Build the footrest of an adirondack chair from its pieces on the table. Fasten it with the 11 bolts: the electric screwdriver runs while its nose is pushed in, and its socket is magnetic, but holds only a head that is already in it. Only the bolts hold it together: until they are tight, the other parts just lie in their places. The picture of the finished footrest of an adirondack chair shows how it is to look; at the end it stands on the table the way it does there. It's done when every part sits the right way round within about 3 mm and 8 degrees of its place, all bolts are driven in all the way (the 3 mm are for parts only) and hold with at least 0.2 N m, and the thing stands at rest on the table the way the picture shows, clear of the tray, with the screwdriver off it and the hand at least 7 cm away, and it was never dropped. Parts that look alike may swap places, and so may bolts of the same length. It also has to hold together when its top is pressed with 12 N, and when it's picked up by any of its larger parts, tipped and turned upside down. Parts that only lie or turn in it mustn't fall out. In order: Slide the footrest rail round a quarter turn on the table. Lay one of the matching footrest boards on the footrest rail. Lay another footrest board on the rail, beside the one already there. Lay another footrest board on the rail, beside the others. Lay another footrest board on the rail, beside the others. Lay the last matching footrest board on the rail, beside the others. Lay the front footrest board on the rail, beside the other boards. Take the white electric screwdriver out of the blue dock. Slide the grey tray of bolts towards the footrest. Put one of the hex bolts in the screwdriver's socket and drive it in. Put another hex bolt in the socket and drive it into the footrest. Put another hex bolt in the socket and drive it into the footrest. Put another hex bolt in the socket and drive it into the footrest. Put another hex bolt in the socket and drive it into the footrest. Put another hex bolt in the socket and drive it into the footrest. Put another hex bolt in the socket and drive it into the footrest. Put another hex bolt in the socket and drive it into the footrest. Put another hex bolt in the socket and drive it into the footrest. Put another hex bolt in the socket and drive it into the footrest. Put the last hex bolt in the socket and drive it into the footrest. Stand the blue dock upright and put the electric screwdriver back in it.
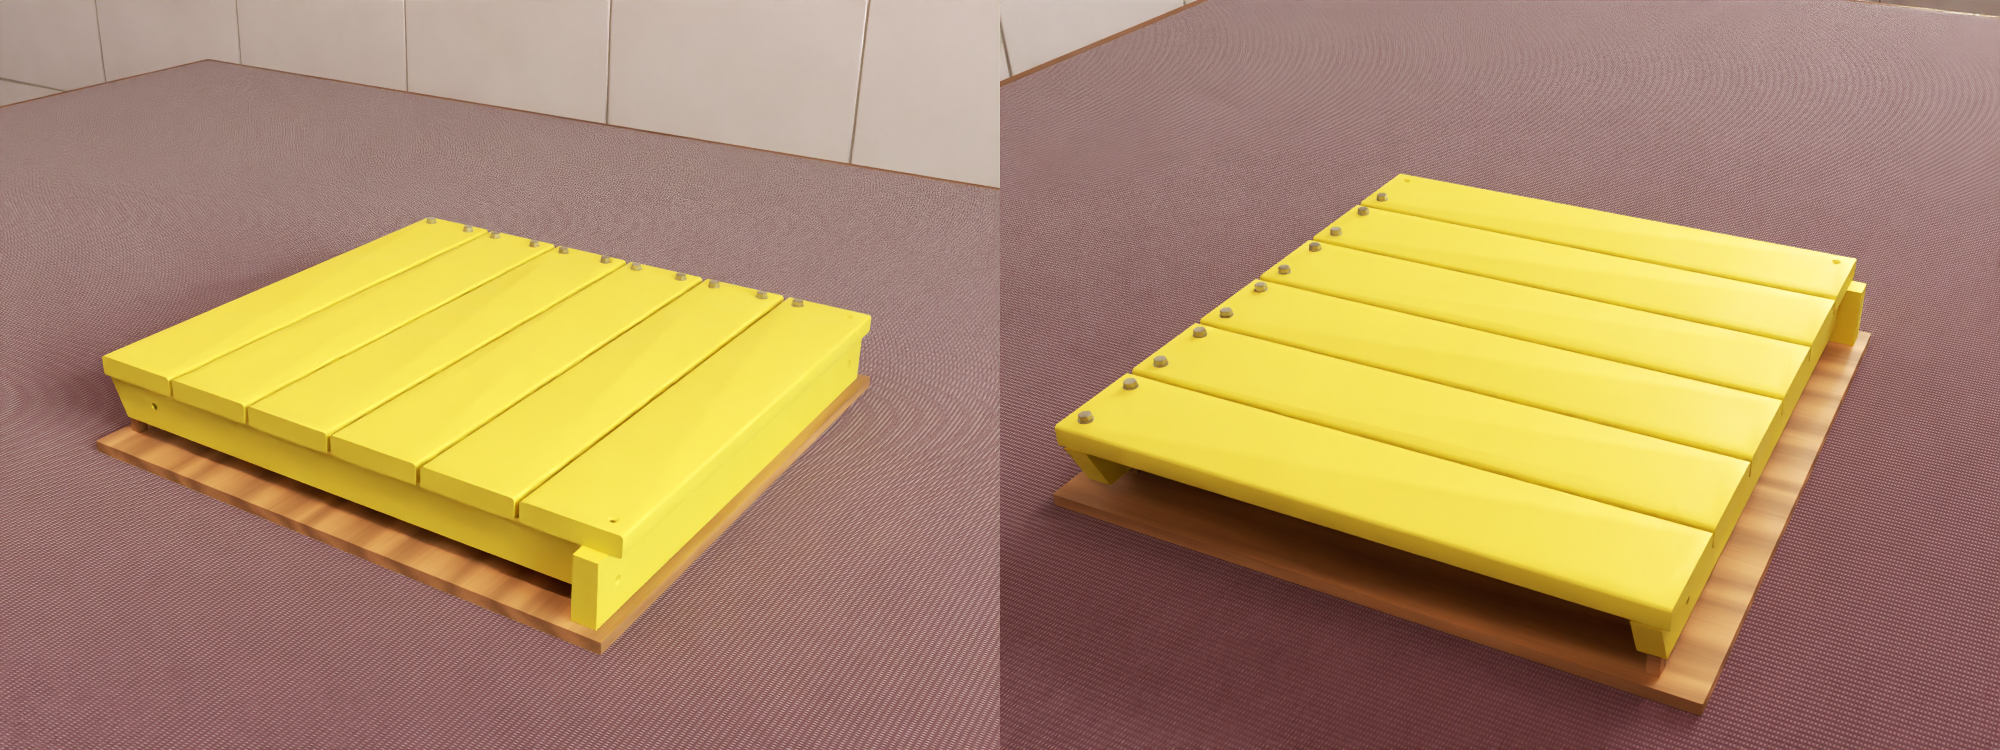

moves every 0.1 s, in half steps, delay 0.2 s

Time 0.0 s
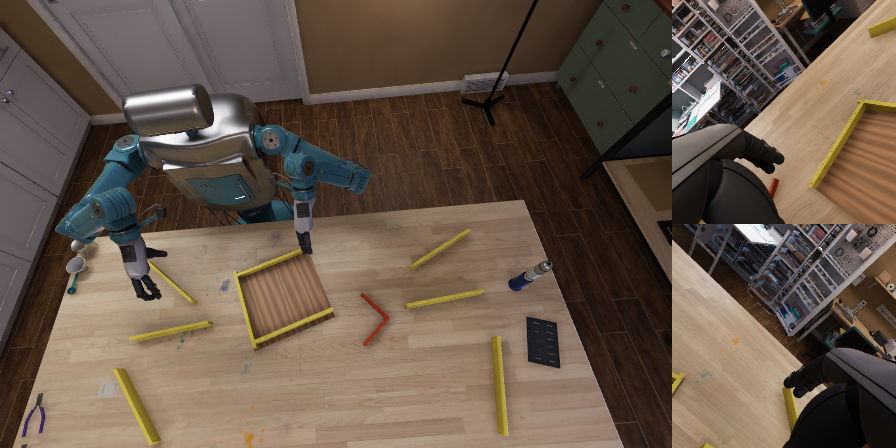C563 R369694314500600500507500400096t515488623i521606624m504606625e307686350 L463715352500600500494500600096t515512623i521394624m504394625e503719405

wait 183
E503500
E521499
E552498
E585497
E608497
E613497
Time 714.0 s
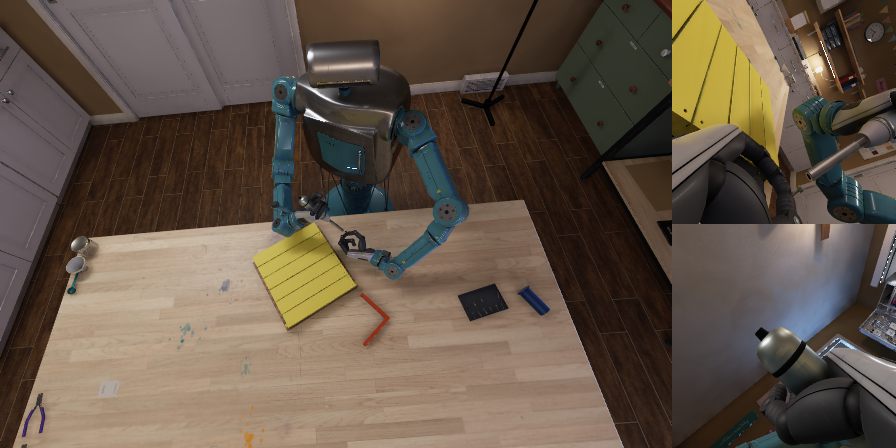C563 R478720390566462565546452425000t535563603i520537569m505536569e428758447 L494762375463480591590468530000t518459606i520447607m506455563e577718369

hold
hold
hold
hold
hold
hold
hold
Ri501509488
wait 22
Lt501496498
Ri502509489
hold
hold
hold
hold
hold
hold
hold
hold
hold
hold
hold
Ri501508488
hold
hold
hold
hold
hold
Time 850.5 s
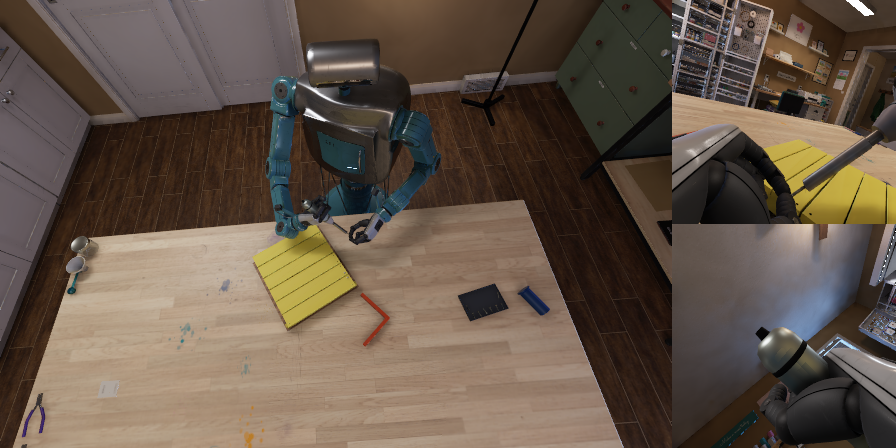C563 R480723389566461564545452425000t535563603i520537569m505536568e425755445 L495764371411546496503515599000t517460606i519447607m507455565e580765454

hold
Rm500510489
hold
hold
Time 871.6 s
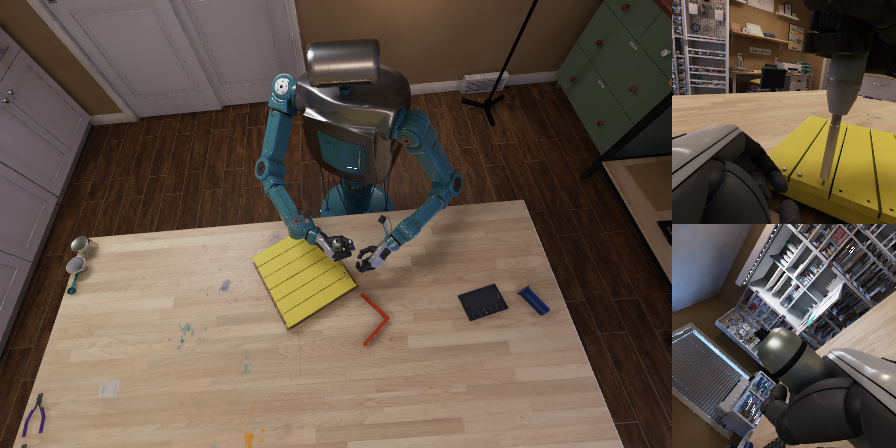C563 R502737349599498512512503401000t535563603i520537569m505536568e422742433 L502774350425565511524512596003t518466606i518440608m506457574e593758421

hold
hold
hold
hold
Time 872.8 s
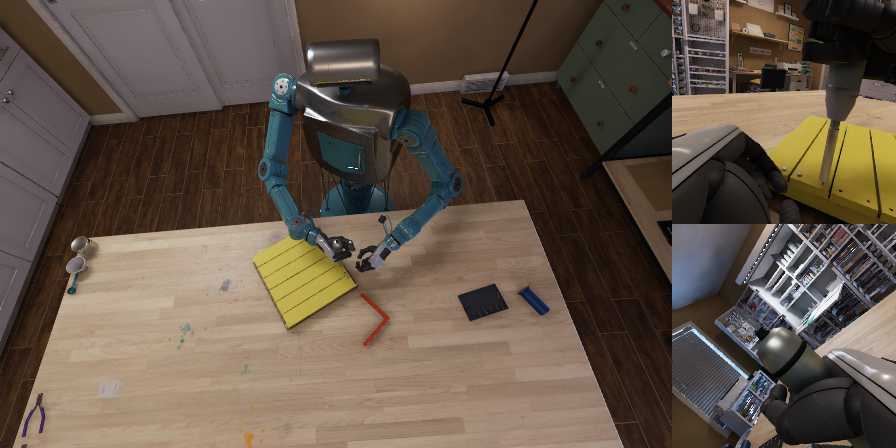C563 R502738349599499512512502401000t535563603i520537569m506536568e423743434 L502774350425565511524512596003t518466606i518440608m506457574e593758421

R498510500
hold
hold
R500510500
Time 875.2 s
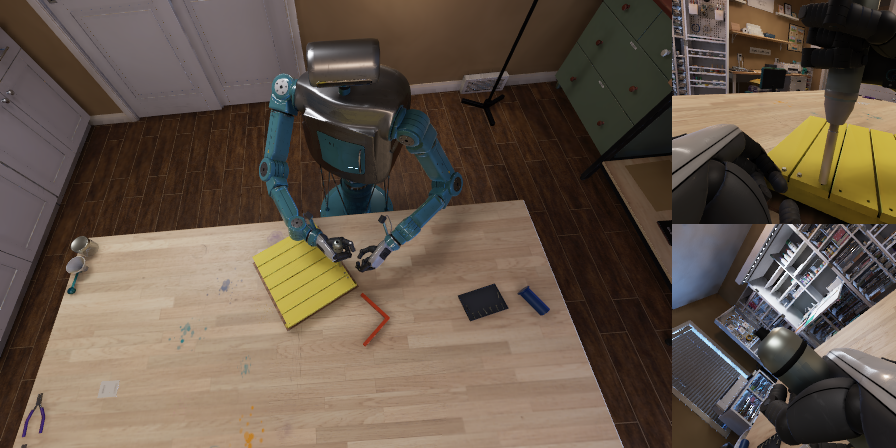C563 R503739349599500512512502401000t535563603i520537569m506536568e424744434 L503774350425565511524512596003t518466606i518440608m506457574e593758421

R498512500 L544494488508486496500
Rm500510489 L564490485512480494500
L578486479514474492500
L588486475516472492500
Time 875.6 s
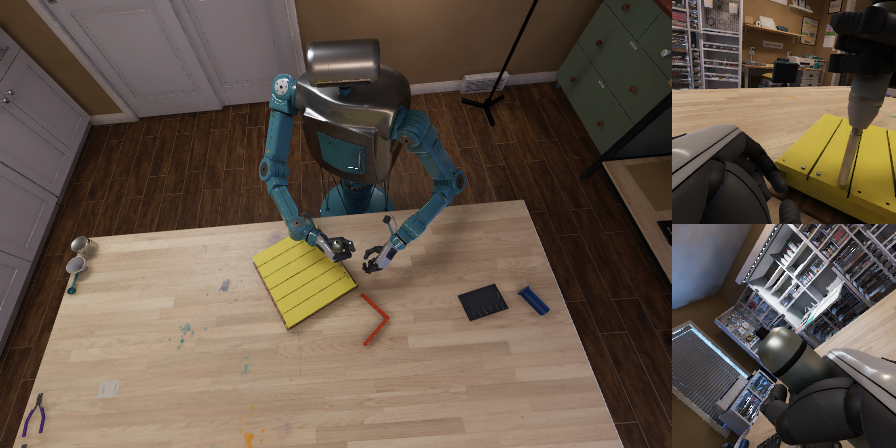C563 R502739349599500512512502401000t535563603i520537569m506536568e424744434 L512772347426567507515506599003t518466606i518440608m506457574e596756424

Rm499510489 L594484475516470492500
L596484475518470490500
Ri502508488 L598486475518470490500
R498512500 L598486473518468490500
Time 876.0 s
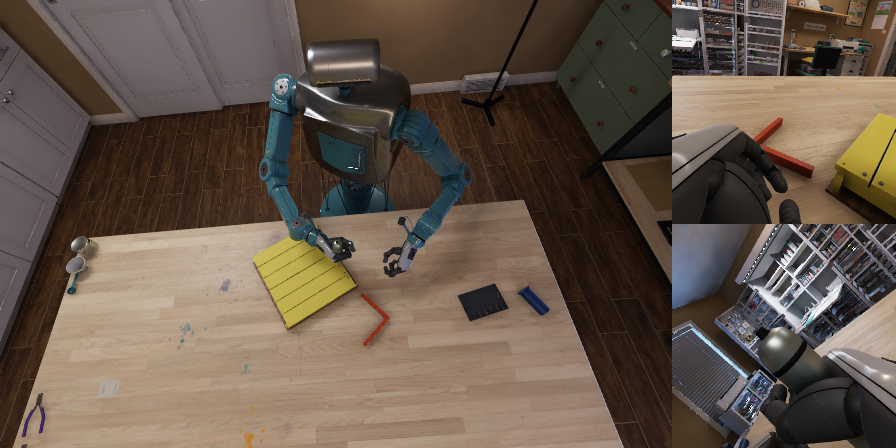C563 R503739349599500512512502401000t535563603i520537569m505536568e424744434 L532769342429570500493493600003t518466606i518440608m506457574e602752427

L596484473518468490500
Ri501508488 L594482473518470492500
L592482473518470492500
L594484473516470490500
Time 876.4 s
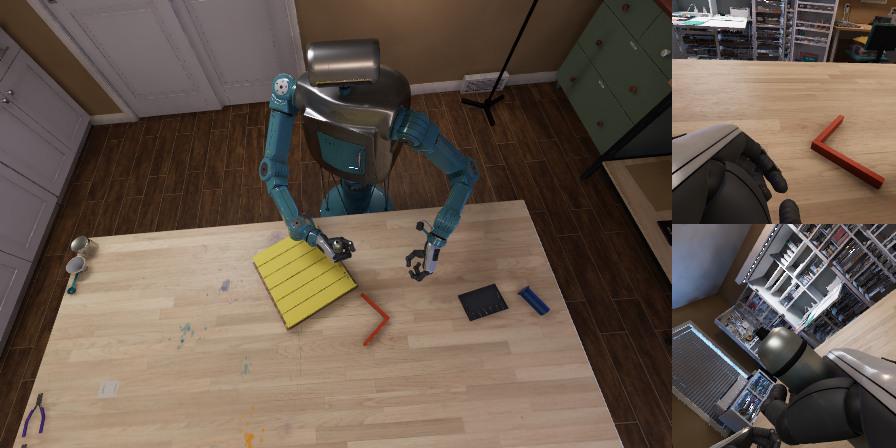C563 R502739349599500512512502401000t535563603i520537569m505536568e424744434 L552766337434575494471481594003t518466606i518440608m506457574e607747426

L598482473516470490500
Rm500510488 L598484473518468488500
R500512500 L592486473518466486500
L580492469518462484500
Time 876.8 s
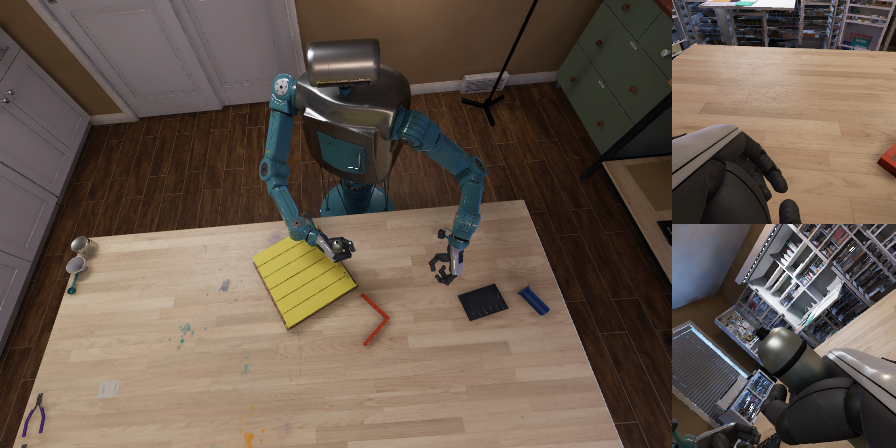C563 R502739349599500512512502401000t535563603i520537569m505536568e424744434 L573762331441580490449473582003t518466606i518440608m506457574e611741422

L570500467518458480500
R498510500 L562506465520456476500
L554510463520452472500
L548512462518452472500e505432430
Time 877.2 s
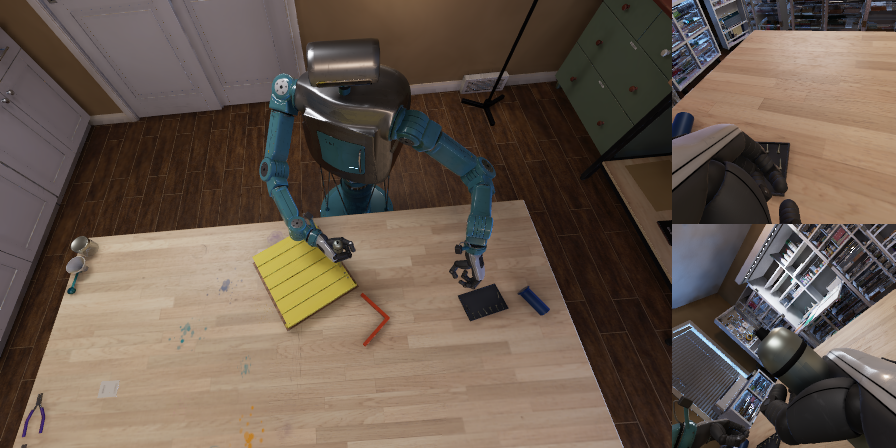C563 R503740349599500512512502401000t535563603i520537569m505536568e424744434 L589762324455588486425471559003t518466606i518440608m506457574e613733413

R498512500m501510489 L542514466516456472500
L542514470516460474500
L542512472516460476500e461494438
L540514472516462476500
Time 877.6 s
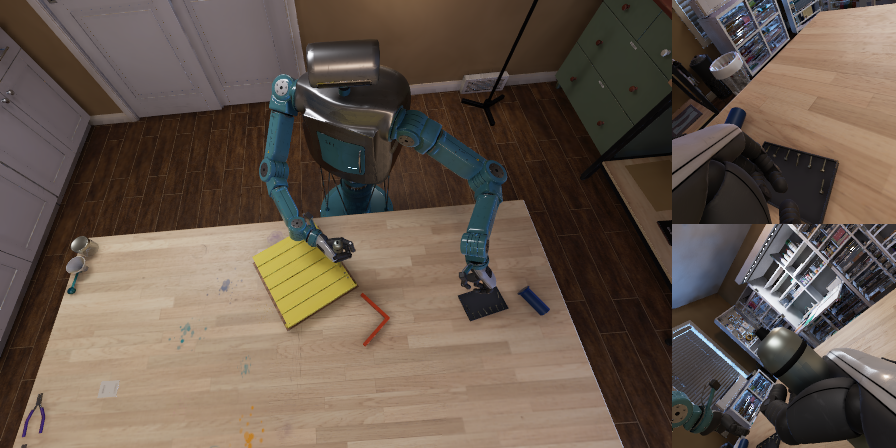C563 R502740349599500512512502401000t535563603i520537569m506536568e424744434 L599765317478597488406482528003t518466606i518440608m506457574e612720399

L532520470514464476500
Rm500510489 L530528470514464478500
L524532474512470480500
Rm499510489 L518532480510478484500
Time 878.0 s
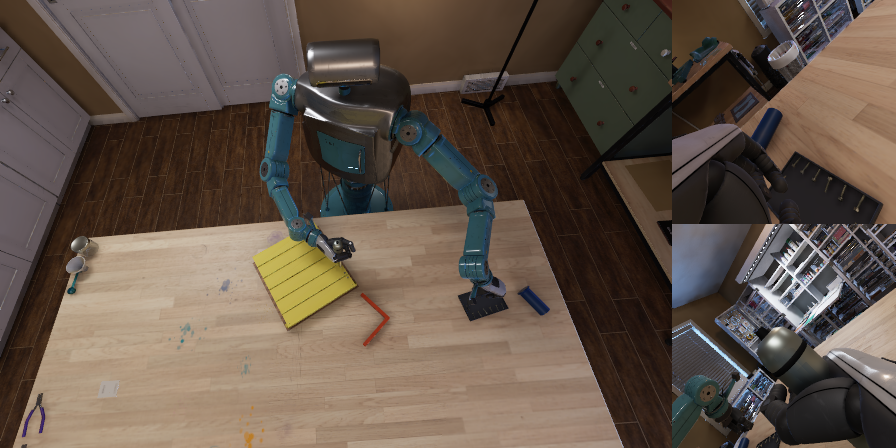C563 R502740349599500512512502401000t535563603i520537569m506536568e424744434 L609769312496600495400496499003t518466606i518440608m506457574e600725386

L510528488506486490500
L502522494
L498516498
Ri501509489 L498510498500500498500
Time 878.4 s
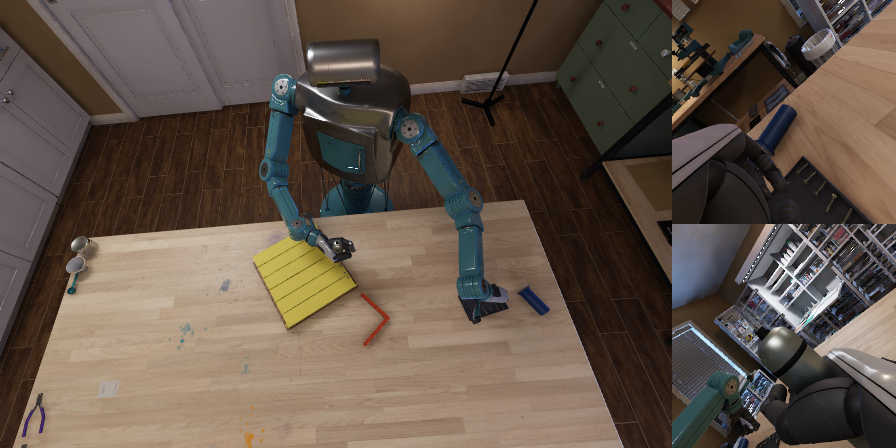C563 R503740349599500512512502401000t535563603i520537569m505536568e424744434 L612774309504600500401504487003t518466606i518440608m506457574e590726379

R498512500 L498504498
hold
hold
hold
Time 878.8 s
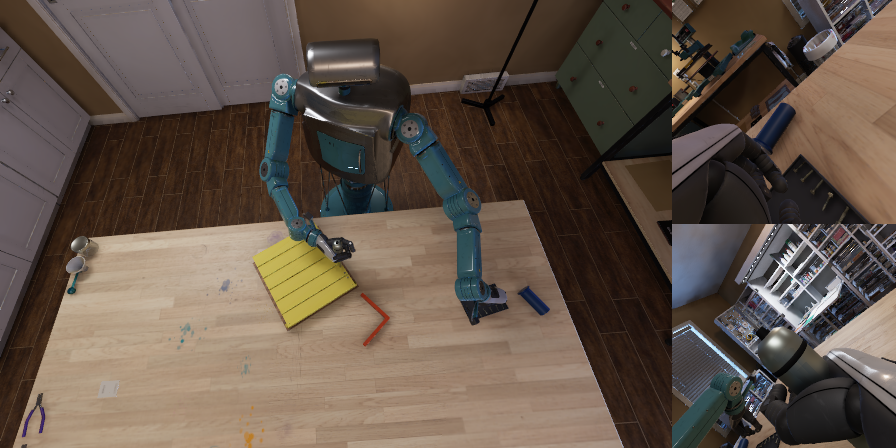C563 R503740349599500512512502401000t535563603i520537569m505536568e424744434 L612775309505600500401505487003t518466606i518440608m506457574e590727379

hold
hold
hold
Rm500510490
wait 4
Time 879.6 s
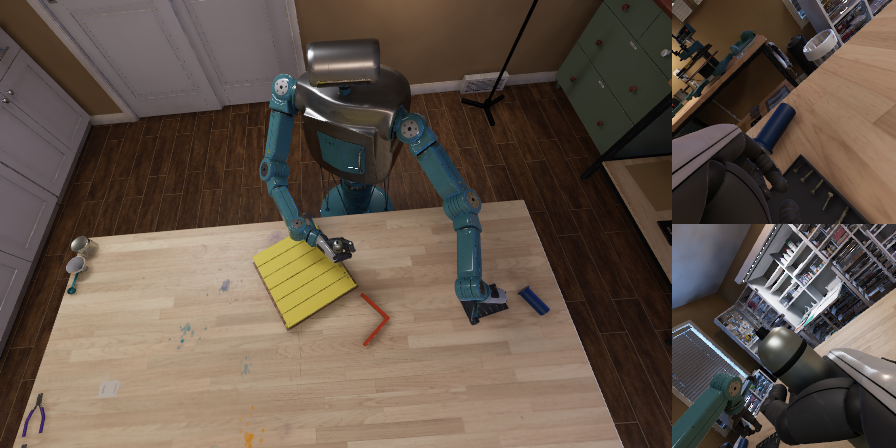C563 R503740349599500512512502401000t535563603i520537569m505536568e424744434 L612775309505600500401505487003t518466606i518440608m506457574e590727379

hold
Rm500510489
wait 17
Ri501508488
hold
hold
hold
hold
hold
hold
hold
hold
Rm499510488
hold
hold
hold
hold
hold
Rm500510489
hold
hold
hold
hold
hold
hold
hold
Rm500510489 L500506498500502500500
L502512496502504500500
L506524492502508500500
L508532490502510502500
L508540490500512502500
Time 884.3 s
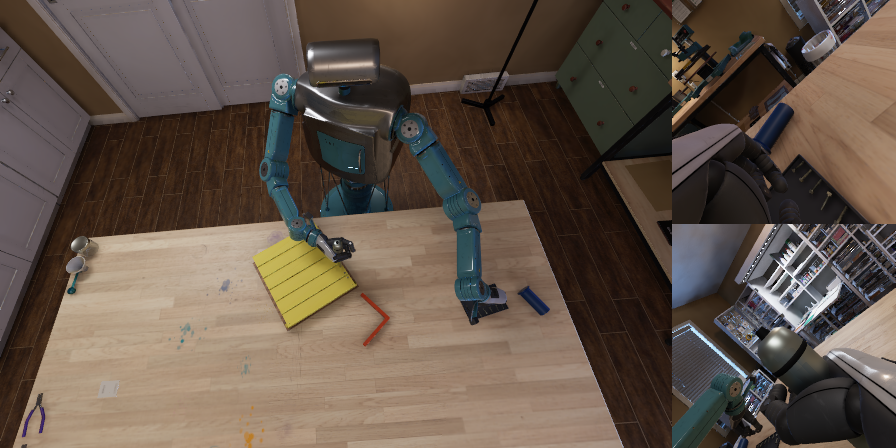C563 R503740349599500512512502401000t535563603i520537569m505536568e424744434 L612777309505600501401505489003t518466606i518440608m506457574e589727379

L508542490500512500500
L506538494
L504530498500504500500
L502520498
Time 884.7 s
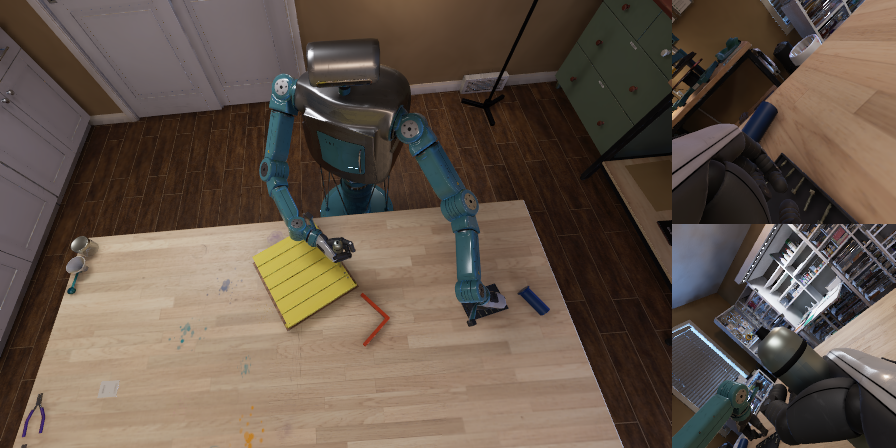C563 R503740349599500512512502401000t535563603i520537569m505536568e424744434 L614785307504600501400504497003t518466606i518440608m506457574e587729379

L500514498
hold
L500504500
hold
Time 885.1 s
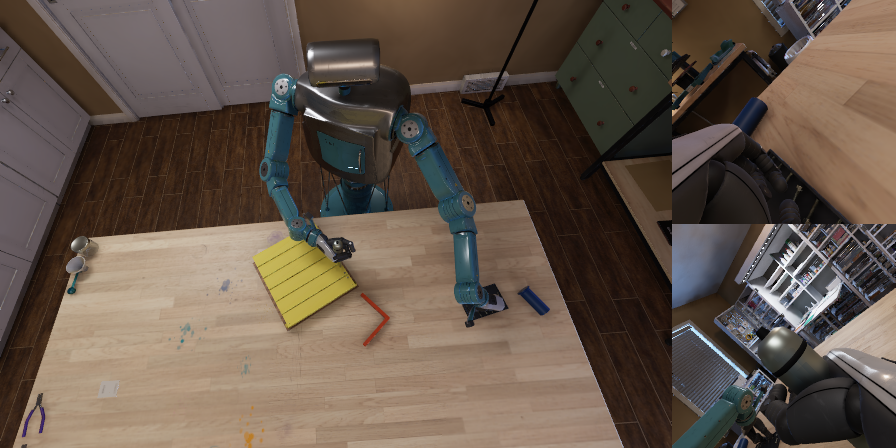C563 R503740349599500512512502401000t535563603i520537569m505536568e424744434 L614789307504600501400504498003t518466606i518440608m506457574e586730379

hold
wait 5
L500504498
L500506498
L498508498
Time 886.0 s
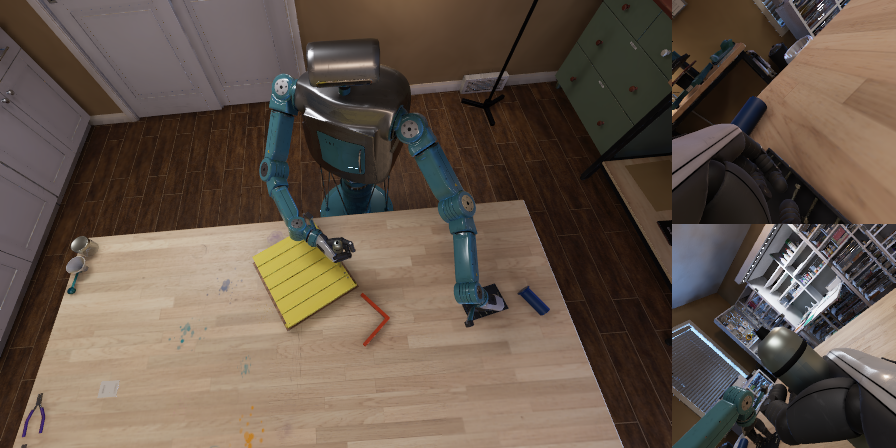C563 R503740349599500512512502401000t535563603i520537569m505536568e424744434 L615789307504600501400504498003t518466606i518440608m506457574e586730379

L500510500
L500510500
L500510500
L500512500
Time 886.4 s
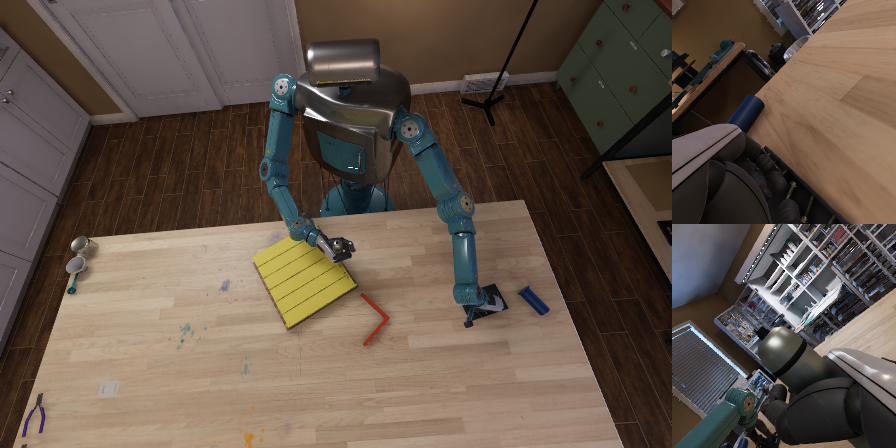C563 R503740349599500512512502401000t535563603i520537569m505536568e424744434 L614791307504600501400504498003t518466606i518440608m506457574e586731378

L500516500
L500502498i500499501
hold
hold
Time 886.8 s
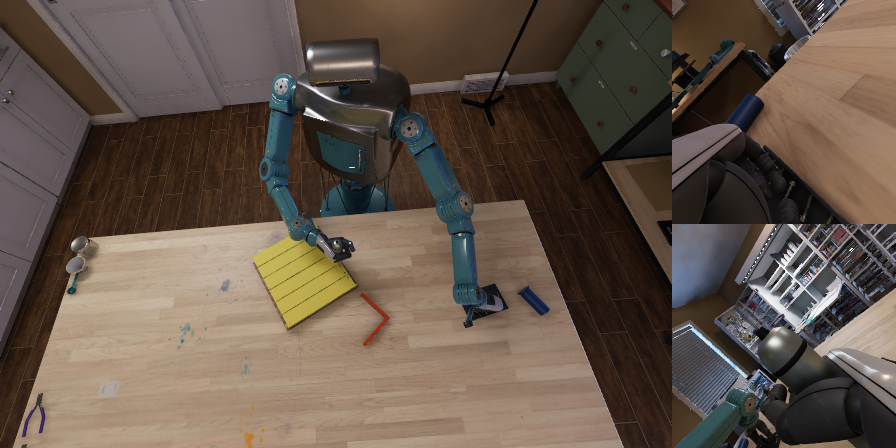C563 R502740350599500512512502401000t535563603i520537569m505536568e424744434 L614791307505600501400505498002t518466606i518440607m506457574e585731378

hold
Lt500501501
hold
hold
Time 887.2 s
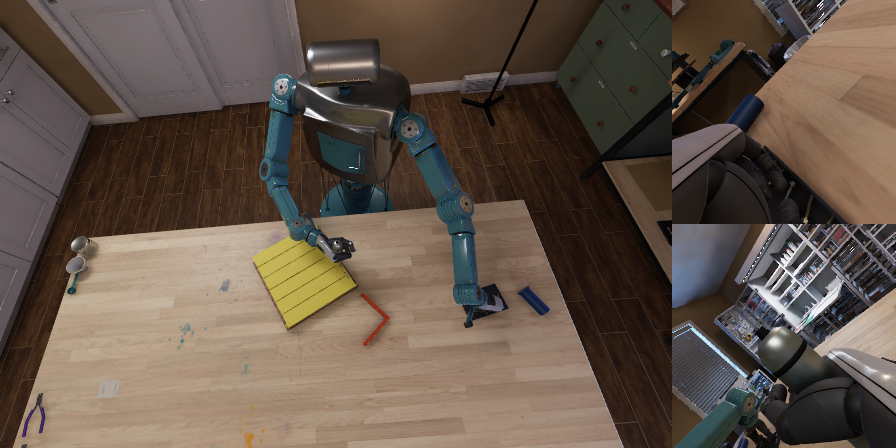C563 R502740349599500512512502401000t535563603i520537569m505536568e424744434 L614791307504600501400504498003t518466606i518440608m506457574e585731378

hold
hold
Li499500500
L500504500i500501500
L500506500t500498499i500503499m500500499
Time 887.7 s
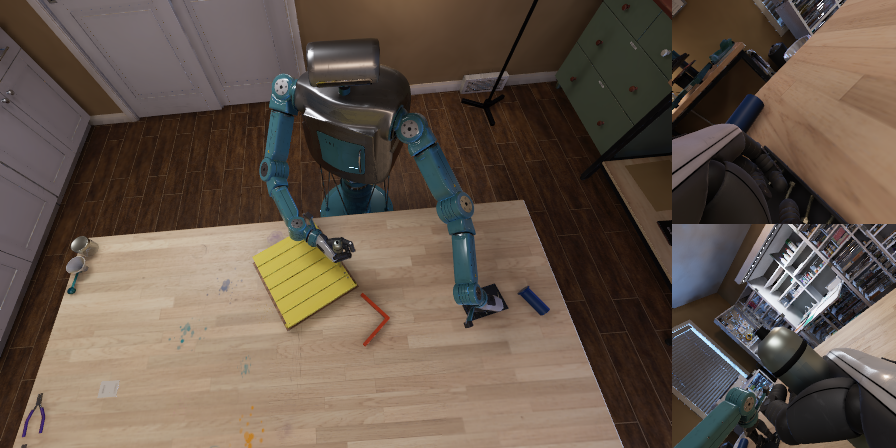C563 R502740349599500512512502401000t535563603i520537569m505536568e424744434 L614791307504600501400504498003t518466606i518440608m506457574e585731378

Lt500496498i501505498m500500497
L500506500t500495498
Lm500500497
L498506500m500500497
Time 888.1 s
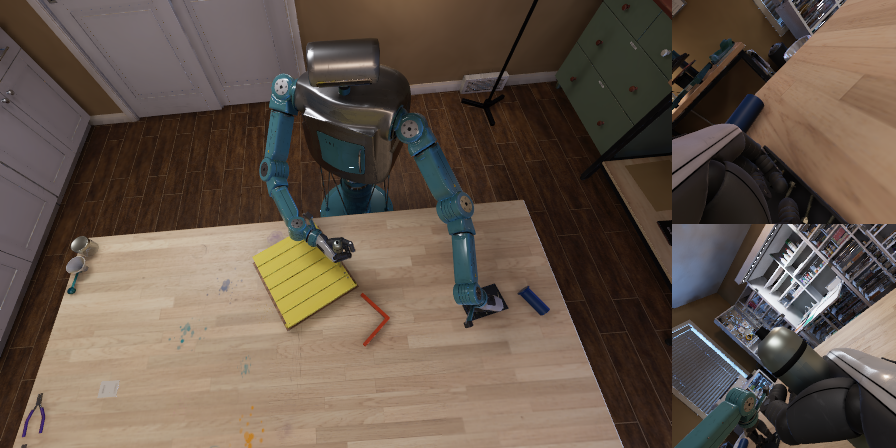C563 R502740349599500512512502401000t535563603i520537569m505536568e424744434 L615791307504600501400504498000t518463605i519443606m507457572e585731378

L500502498t500499500i500502500m500500497
Lt500499500m500500497
Lt500498500i500502500m500500497
Li500502500m500500497
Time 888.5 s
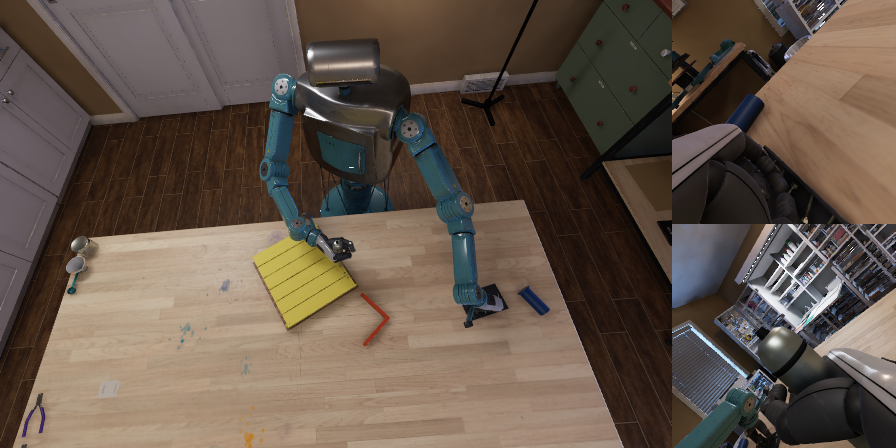C563 R502740349599500512512502401000t535563603i520537569m505536568e424744434 L615791307505600501400505498000t518461604i519445606m507457568e585731378

Rm500510490 Li500501500m500500497
Lt500502502i500498502m500499498
Lm500500503
Lt500502501m500500506
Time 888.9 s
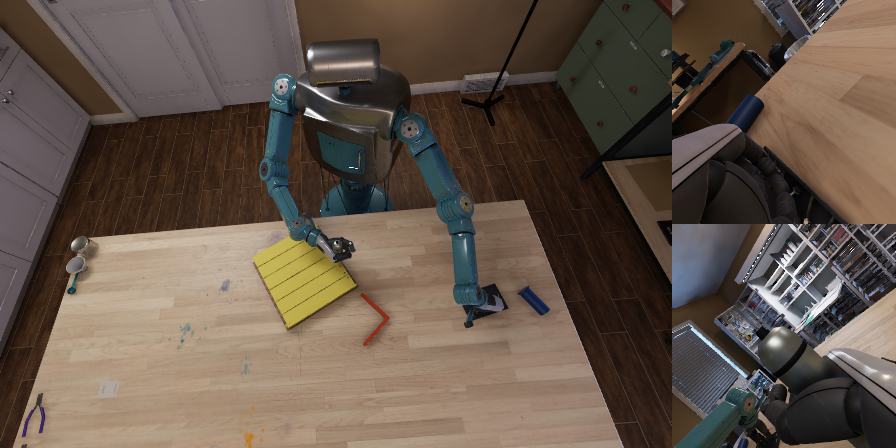C563 R502740349599500512512502401000t535563603i520537569m506536568e424744434 L615791307504600501400504498000t518460605i519446606m507456564e585731378

Lt500499500i500500501m499500509
Rm500510489 L500504500t500495500i500504500
L498506500i500504500m500500504
Lt500501500i499500500
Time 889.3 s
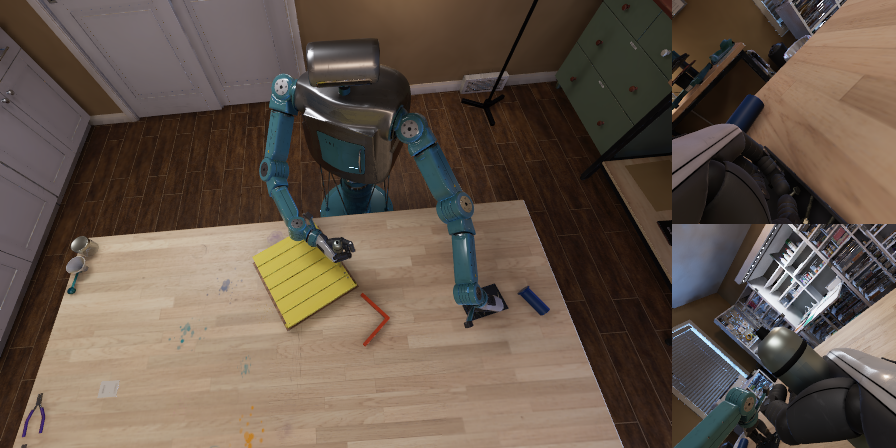C563 R502740349599500512512502401000t535563603i520537569m506536568e424744434 L615791307504600501400504498000t518461606i519445608m506457572e585731378

Lt500499498i500502498m500500499
L500508500t500498498m500500497
Li500503499
Lt500497499m500500497
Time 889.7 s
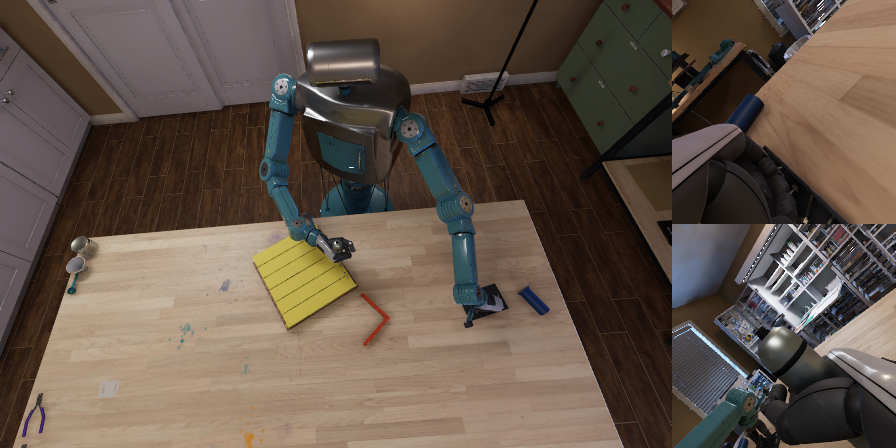C563 R502740349599500512512502401000t535563603i520537569m506536568e424744434 L615791307504600501400504498000t518460606i519446607m506457573e585731378

L498508500i501503499m500500497
Lm500500497
Lm500500497
Lm500500497
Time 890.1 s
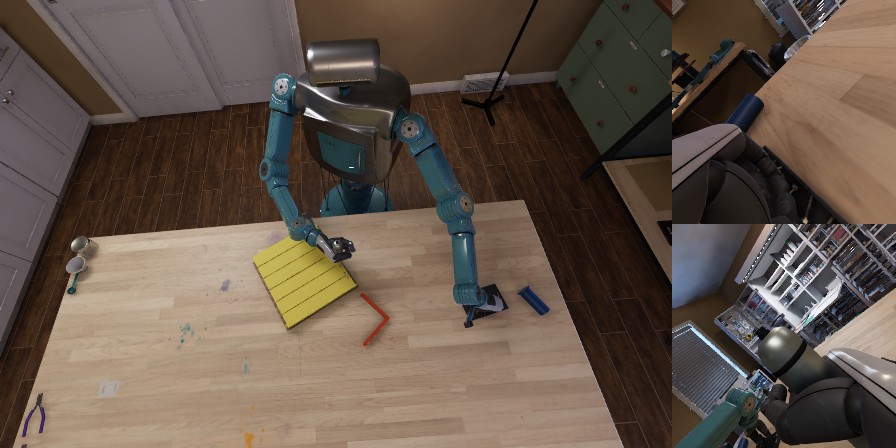C563 R502740349599500512512502401000t535563603i520537569m506536568e424744434 L615791307505600500400505498000t518460606i519446607m506457569e585731378

Lm500500497
Lm500500497
Le488512500
Lm500499498
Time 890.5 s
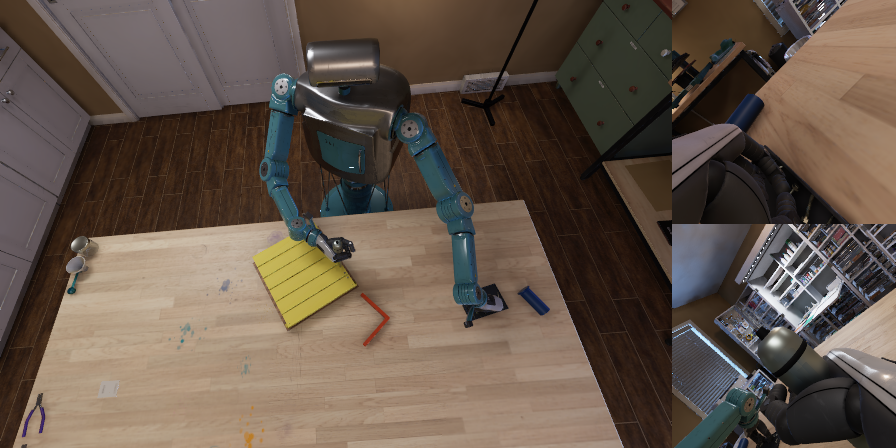C563 R502740350599500512512502401000t535563603i520537569m506536568e424744434 L615791307505600500400505498000t518460605i520446607m506456566e585731378

hold
Lm500499499
hold
hold
hold
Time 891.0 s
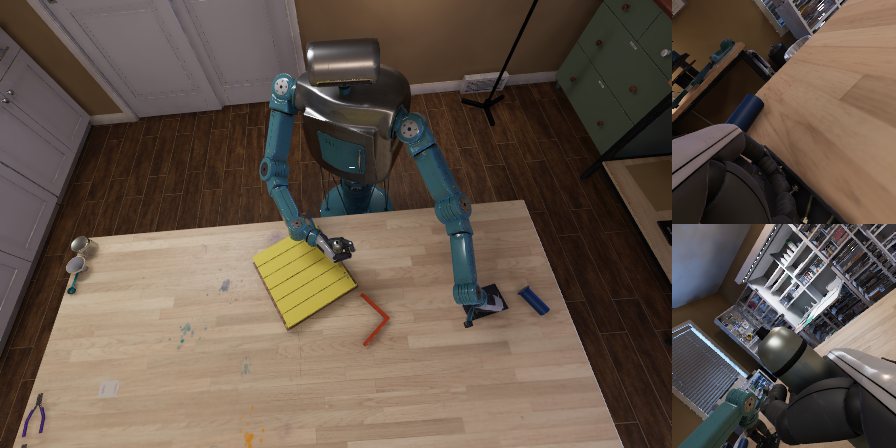C563 R502740350599500512512502401000t535563603i520537569m506536568e424744434 L615791307505600500400505498000t518460605i520446607m506455563e584732379

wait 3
Rm500509488
R500508500502500498500 L500506498
R500502500500500500500 L500502498
R500498498500500502500 L500494498
R498498498 L500484500i500503499
R498494500i501508489m499510489 L498472502t501497498
R498488500 L496460504500502502500t501496498i500504498
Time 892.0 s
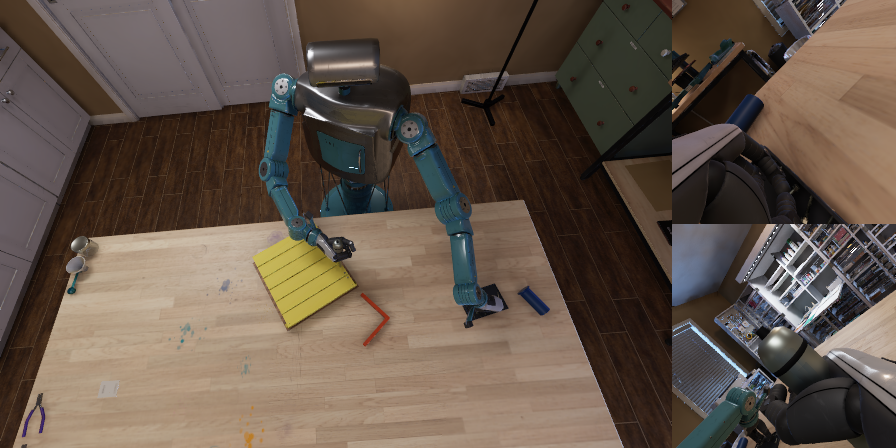C563 R503739349599501512512502401000t535563603i520537569m506536568e423743434 L614789306504600501400504498000t518459606i520447607m506455563e585732379

R498480500 L486456510500506508500
R500472500 L474456518500512516500
R500474504m500510489 L458464528500518526500
R496474506498498498500 L442474537500524534500
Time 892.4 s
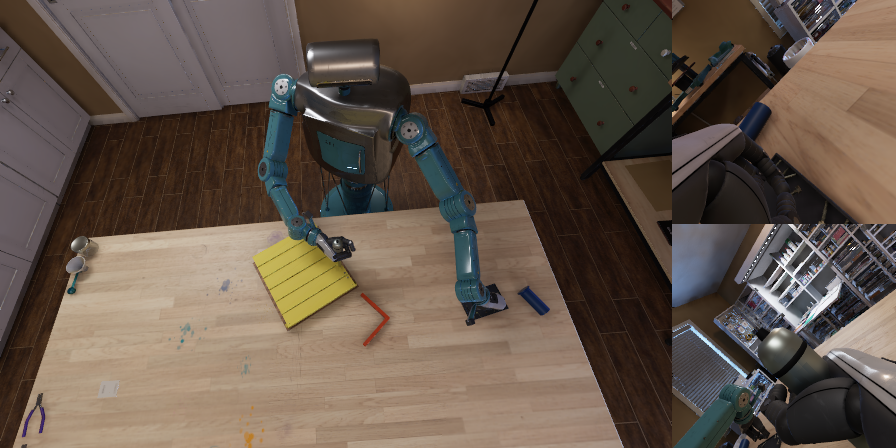C563 R502736349599500512512502401000t535563603i520537569m505536568e422742433 L612782308501600500400501501000t518459606i519447607m506455563e591731383

R490474512496494496500 L428482545502530540500
R486478518494492492500 L417488551502536546500
R482482526492490490500m501510489 L411490553499538550500
R478484534492486486500 L411492553499538552500
